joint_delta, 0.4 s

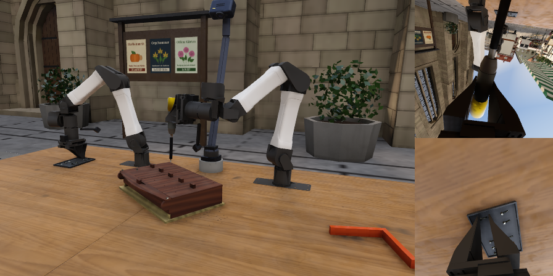R joints -77 16 111 53 90 -71, 92 -610 15, 0 1 -100, 10 99 1, 20. L joints 52 -10 137 -40 35 0, 185 -84 229, -29 -96 3, 96 -29 4, 29. Camera 1119 433 368, -91 -37 -19, -38 93 1

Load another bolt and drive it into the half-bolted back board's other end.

R500500500497501500495 L500500500500500500495
